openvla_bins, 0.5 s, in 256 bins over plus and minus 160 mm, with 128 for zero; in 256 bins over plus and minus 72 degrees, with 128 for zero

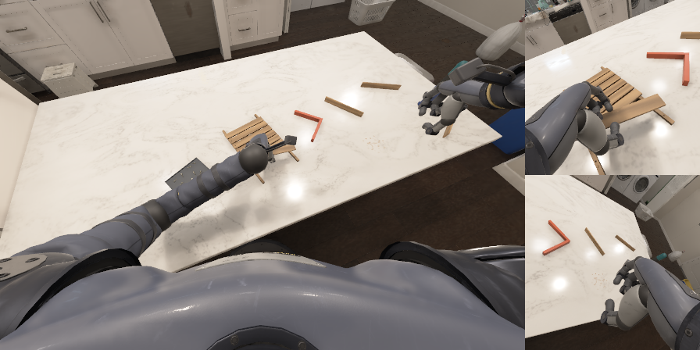R 392 -129 430, 1 46 89, 19 -87 46, 17, tips 17 25 107, 17 69 108, 7 44 74, -10 40 66, -22 39 59. L 29 -82 644, 35 28 89, 29 88 -39, 12, tips 18 -28 107, 18 -64 108, 7 -45 62, -10 -43 56, -22 -42 51. Base. Camera 596, 0 -47 -89

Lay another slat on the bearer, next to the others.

128 128 128 128 128 128 45 128 128 128 128 128 128 128 128 128 128 128 128 128 128 128 129 129 153 128 115 105 0 128 128 128 128 128 128 128 128 128 128 128 128 128 128 128 128 128 128
